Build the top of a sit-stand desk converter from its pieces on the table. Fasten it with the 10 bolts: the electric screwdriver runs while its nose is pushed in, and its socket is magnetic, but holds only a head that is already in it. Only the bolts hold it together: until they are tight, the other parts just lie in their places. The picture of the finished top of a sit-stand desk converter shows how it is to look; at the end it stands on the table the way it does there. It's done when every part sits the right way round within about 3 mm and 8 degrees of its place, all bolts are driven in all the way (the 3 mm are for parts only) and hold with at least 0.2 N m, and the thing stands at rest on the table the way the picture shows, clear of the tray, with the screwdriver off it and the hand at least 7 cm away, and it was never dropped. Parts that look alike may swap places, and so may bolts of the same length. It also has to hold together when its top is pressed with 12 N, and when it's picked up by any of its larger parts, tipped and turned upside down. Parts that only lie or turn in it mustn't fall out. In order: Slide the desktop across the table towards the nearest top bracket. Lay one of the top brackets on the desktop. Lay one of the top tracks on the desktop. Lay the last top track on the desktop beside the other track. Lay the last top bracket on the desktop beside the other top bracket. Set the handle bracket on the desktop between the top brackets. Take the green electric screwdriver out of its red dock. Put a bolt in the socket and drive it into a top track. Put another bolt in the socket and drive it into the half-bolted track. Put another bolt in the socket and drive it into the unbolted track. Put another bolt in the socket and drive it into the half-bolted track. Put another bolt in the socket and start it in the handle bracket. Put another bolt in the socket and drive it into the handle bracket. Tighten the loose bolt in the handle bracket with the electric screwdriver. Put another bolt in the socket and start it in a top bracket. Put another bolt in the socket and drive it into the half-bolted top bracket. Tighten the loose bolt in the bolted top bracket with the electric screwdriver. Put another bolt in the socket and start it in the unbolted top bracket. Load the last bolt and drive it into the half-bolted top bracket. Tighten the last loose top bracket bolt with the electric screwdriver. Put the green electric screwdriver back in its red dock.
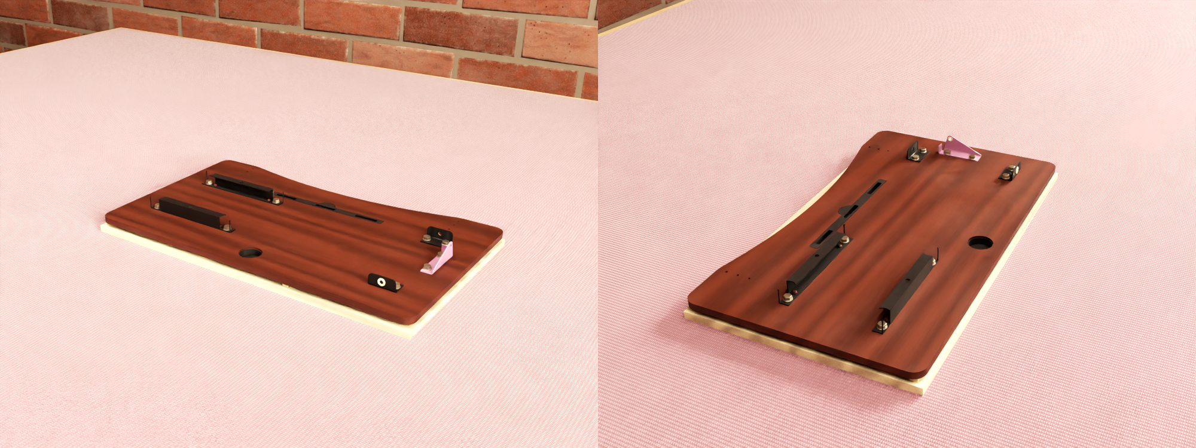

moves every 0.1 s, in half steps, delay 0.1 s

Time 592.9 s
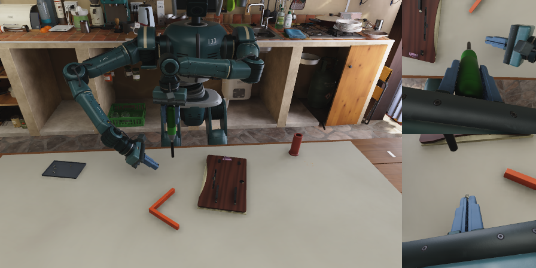C534 R461682461572569506509500400002e379604507 L475630464500600500401500512033e546586485

R561498505
R544498504
R525498503
R510498503
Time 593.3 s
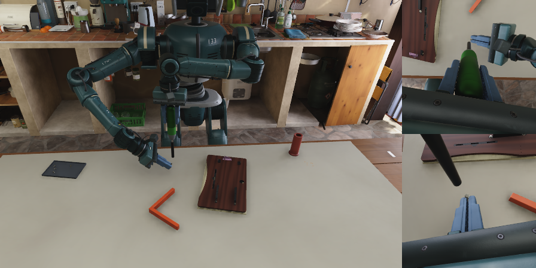C534 R473681462575566506509499400002e383607502 L475630464500600500401500512033e546586485

R502500501
hold
hold
R500500500
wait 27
L500500500
L500504500
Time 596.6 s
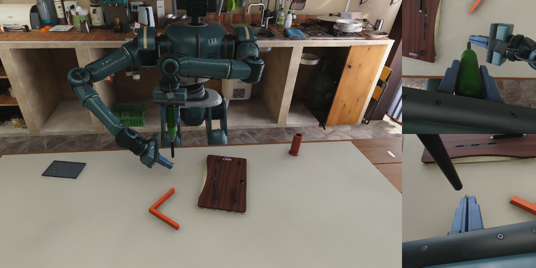C534 R474681462575566506509499400002e384607501 L475630464500600500401500512033e546586485

L500506497
L500508497
L500510497
L500508500
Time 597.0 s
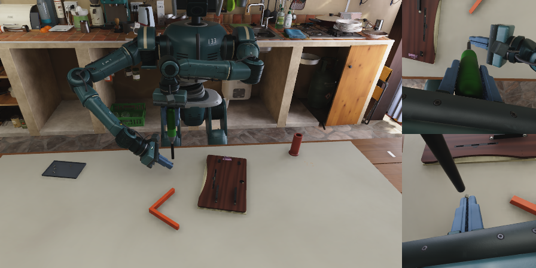C534 R474681462575566506509499400002e384607501 L475632463500600500401500512033e546587485

L500506500
L498508499
L500508497
L500508497
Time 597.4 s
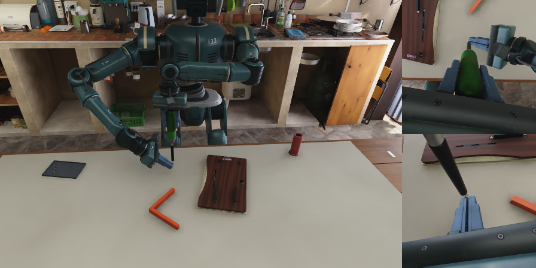C534 R474681462575566506509499400002e384607501 L475634463500600500401500512033e546588485

L500508497
R500498500 L500510500
L500508500
L500506500
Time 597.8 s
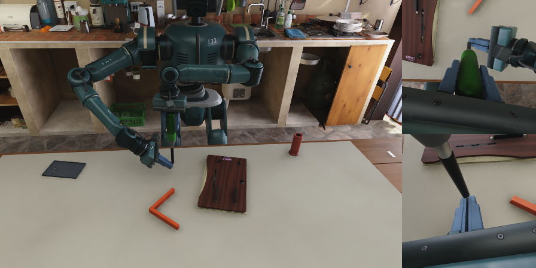C534 R474681462575566506509499400002e384607501 L475636462500600500401500512033e546589485

L500506500
hold
L500496500
R500496500
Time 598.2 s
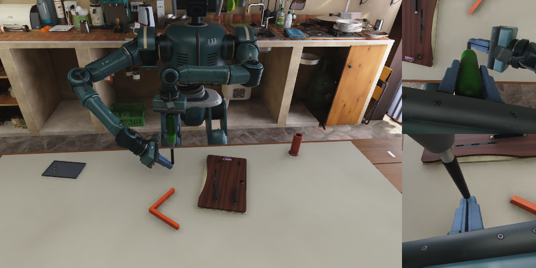C534 R474682462574566506509499400002e384607501 L475637462500600500401500512033e546590485

hold
hold
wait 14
L502500501500490500500
L502500501500474500500
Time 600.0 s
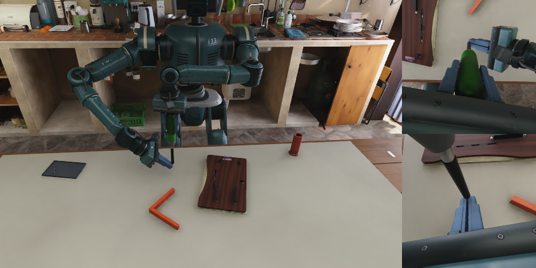C534 R474681462575566506509499400002e384607501 L475637462500600500401500511033e546590485

L500500503498464499500
L500500503498460499500
L499500502500462500500
L497500500500462500500
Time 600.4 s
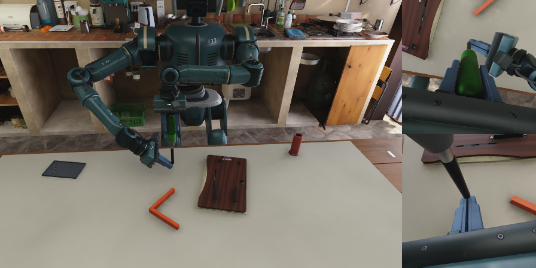C534 R474681462575566506509499400002e384607501 L475637463500600499401500489033e546590485

L497500500501462498500
L498500499500462500500
L500500497502462501500
L501500498502462501500
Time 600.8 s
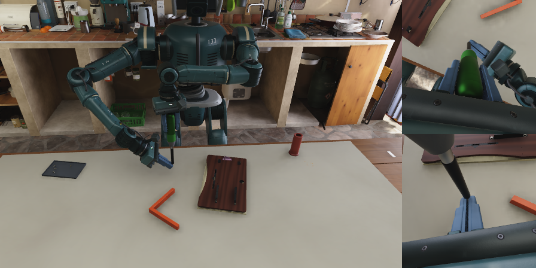C534 R474681462575566506509499400002e384607501 L475637462501600499409501458033e545590485

L502498501499462502500
L502500501499462502500
L502500501500460500500
L499500502500460500500
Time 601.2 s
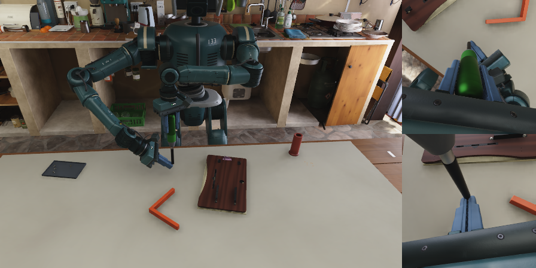C534 R474681462575566506509499400001e384607501 L475637462500600500422500437033e546590485

L496498502500462500500
L497498500500464500500
L498500499500462500500
L501500498500462503500
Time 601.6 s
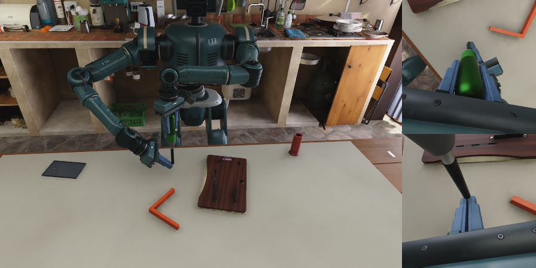C534 R474681462575566506509499400002e384607501 L475637463501600500444500417033e545590485

L500500500500500503500
L500498500500554500500
L499500502500586500500
L500500500502594501500
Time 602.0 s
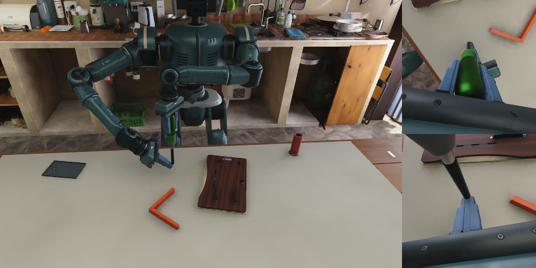C534 R474681462575566506509499400000e384607501 L475637462501600500441500419033e545590485

L500500500500594503500
L500500500499594502500
L499500502500596500500
L500500500500596500500
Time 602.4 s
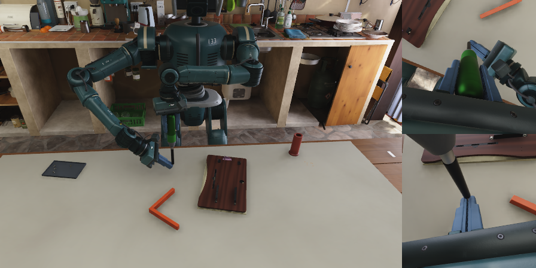C534 R474681462575566506509499400000e384607501 L475638462500600499403500475033e546590485

L500500500499564502500
L501500498502510501500
L500500497502484501500
hold
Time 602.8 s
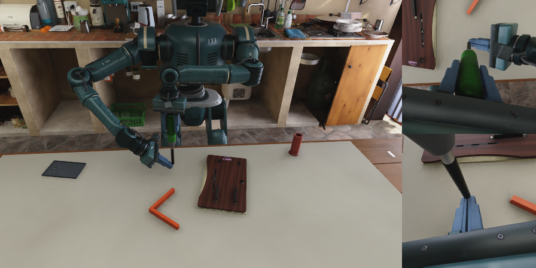C534 R474681462574566506509499400001e384607501 L475638462500600500402500517033e546589485

L499500502
hold
hold
Le503482500
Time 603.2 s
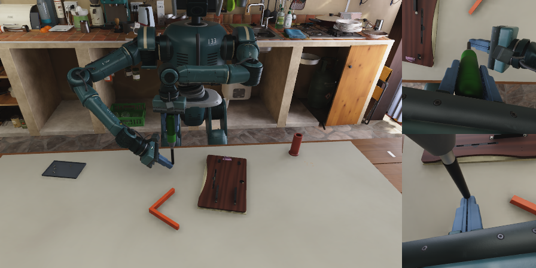C534 R474681462574567506509499400000e384607501 L475638462501600500401501513033e546589485

hold
hold
hold
hold
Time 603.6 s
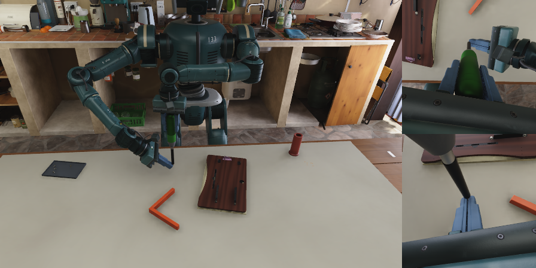C534 R474681462574567506509499400000e384606501 L475638462501600500401501513033e546587485

hold
hold
hold
hold
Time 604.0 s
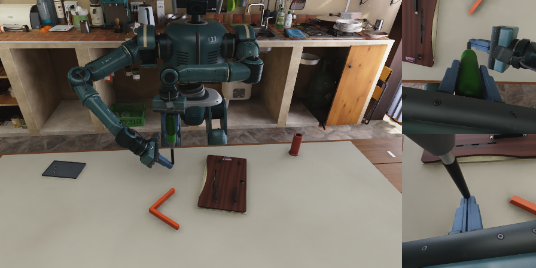C534 R474681462574567506509499400000e384606501 L475638462501600500401501513033e546587485

hold
hold
hold
hold
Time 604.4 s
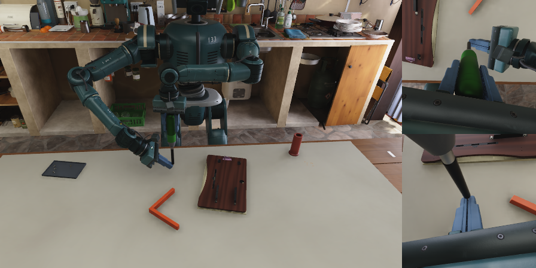C534 R474681462574567506509499400000e384606501 L475638462501600500401501513033e546587485

hold
hold
hold
hold
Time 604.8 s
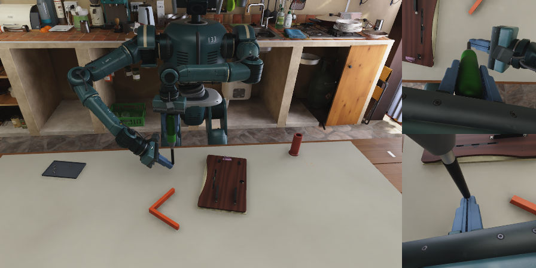C534 R474681462574566506509499400001e384606501 L475638462501600500401501513033e546587485

hold
hold
hold
hold
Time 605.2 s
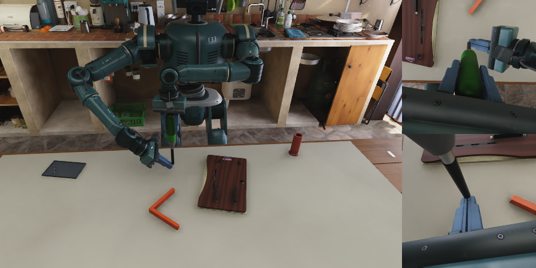C534 R474681462574567506509499400001e384606501 L475638462501600500401501513033e546587485

hold
hold
hold
hold
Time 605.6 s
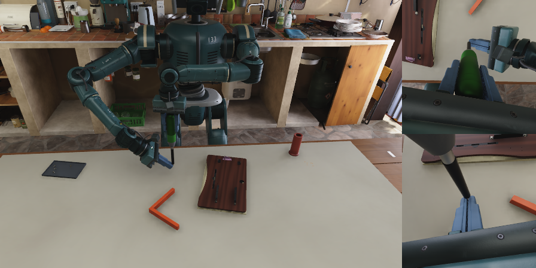C534 R474681462574567506509499400000e384606501 L475638462501600500401501513033e546587485

hold
hold
hold
hold
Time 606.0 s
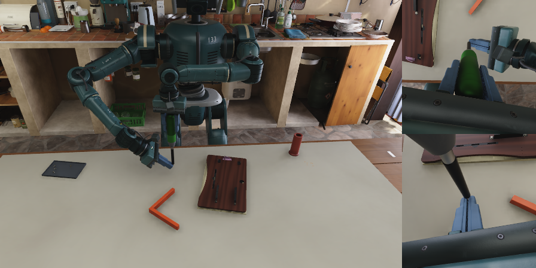C534 R474681462574567506509499400001e384606501 L475638462501600500401501513033e546587485

hold
hold
hold
hold
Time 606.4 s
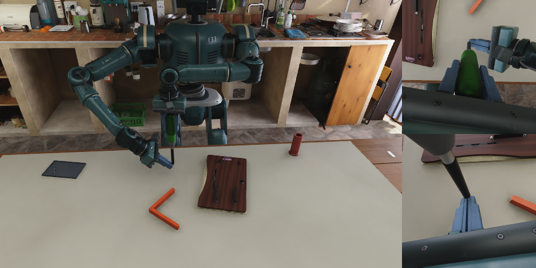C534 R474681462574567506509499400001e384606501 L475638462501600500401501513033e546587485

hold
hold
hold
hold
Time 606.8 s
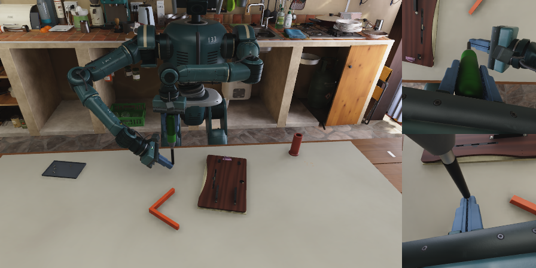C534 R474681462574567506509499400001e384606501 L475638462501600500401501513033e546587485

hold
hold
hold
hold
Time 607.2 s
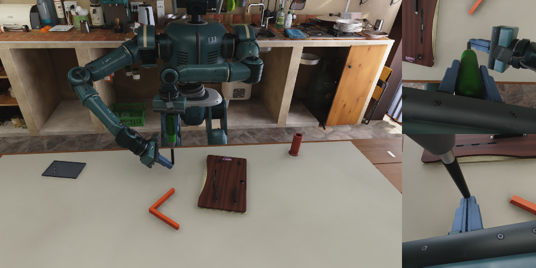C534 R474681462574567506509499400001e384606501 L475638462501600500401501513033e546587485

hold
hold
hold
hold
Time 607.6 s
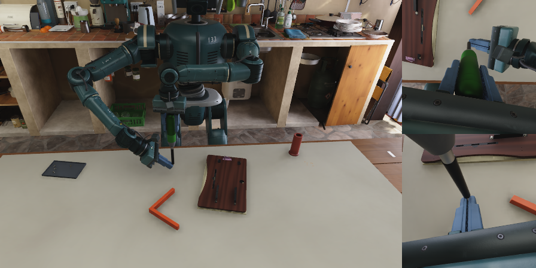C534 R474681462574567506509499400001e384606501 L475637462501600500401501513033e546587485

hold
hold
hold
hold
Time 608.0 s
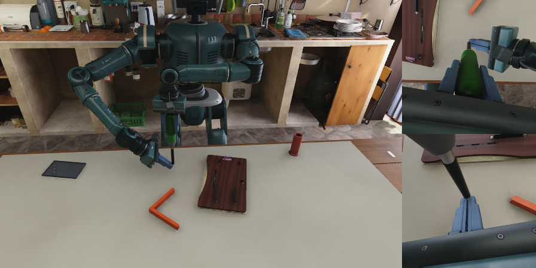C534 R474681462574567506509499400001e384606501 L475638462501600500401501513033e546587485

hold
hold
hold
hold
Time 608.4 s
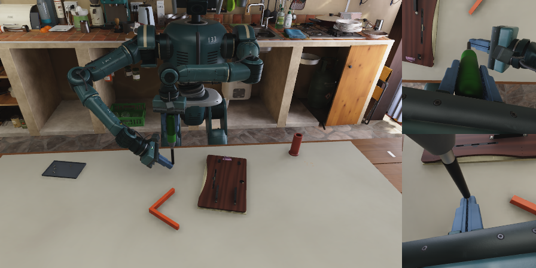C534 R474681462574567506509499400001e384606501 L475638462501600500401501513033e546587485

hold
hold
hold
hold
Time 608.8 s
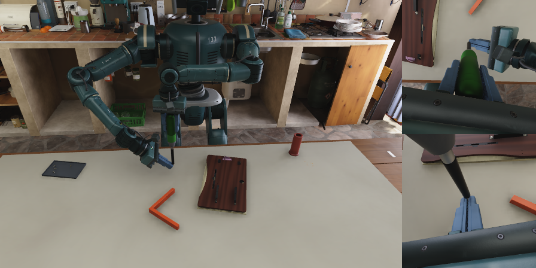C534 R474681462574567506509499400001e384606501 L475638462501600500401501513033e546587485

hold
hold
hold
hold
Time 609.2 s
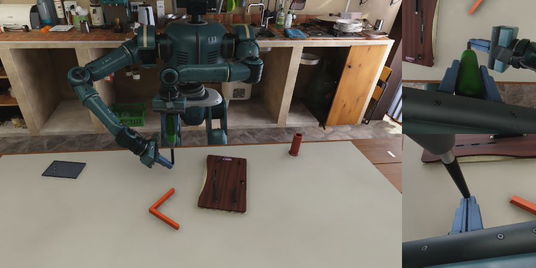C534 R474681462574567506509499400001e384606501 L475637462501600500401501513033e546587485

hold
hold
hold
hold
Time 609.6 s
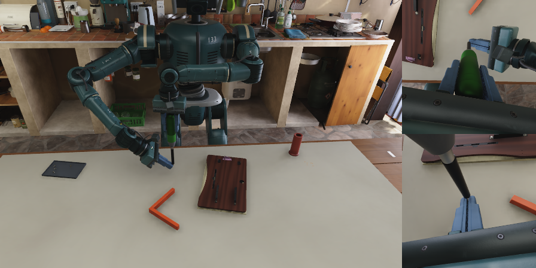C534 R474681462574567506509499400001e384606501 L475637462501600500401501513033e546587485

hold
hold
hold
hold
